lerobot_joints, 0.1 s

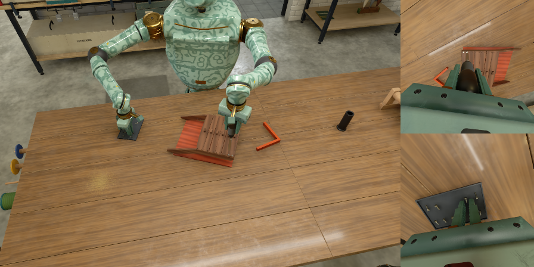R joints 84 55 -87 97 -131 94 -71, 518 -315 16, 0 0 -100, 100 -9 0, 10. L joints 104 14 -62 49 129 -145 -112, 654 172 256, 0 -1 -100, -37 -93 1, 34. Torso joints 233. Base. Camera 1370 120 1068, -64 -6 -77, -10 99 0
{"right_j1.pos": 83.7, "right_j2.pos": 55.4, "right_j3.pos": -87.1, "right_j4.pos": 96.6, "right_j5.pos": -130.6, "right_j6.pos": 94.3, "right_j7.pos": -71.2, "right_grip.pos": 9, "left_j1.pos": 103.5, "left_j2.pos": 14.1, "left_j3.pos": -62.3, "left_j4.pos": 49.2, "left_j5.pos": 129.3, "left_j6.pos": -144.8, "left_j7.pos": -112.4, "left_grip.pos": 31, "t1.pos": 233.1, "forward.pos": 0.0, "left.pos": 0.0, "turn_left.pos": 0.0}

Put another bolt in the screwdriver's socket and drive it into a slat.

{"right_j1.pos": 83.7, "right_j2.pos": 55.5, "right_j3.pos": -87.0, "right_j4.pos": 96.7, "right_j5.pos": -130.7, "right_j6.pos": 94.3, "right_j7.pos": -71.0, "right_grip.pos": 9, "left_j1.pos": 103.6, "left_j2.pos": 14.1, "left_j3.pos": -62.4, "left_j4.pos": 49.2, "left_j5.pos": 129.5, "left_j6.pos": -144.9, "left_j7.pos": -112.3, "left_grip.pos": 0, "t1.pos": 233.2, "forward.pos": 0.0, "left.pos": -0.1, "turn_left.pos": 0.0}
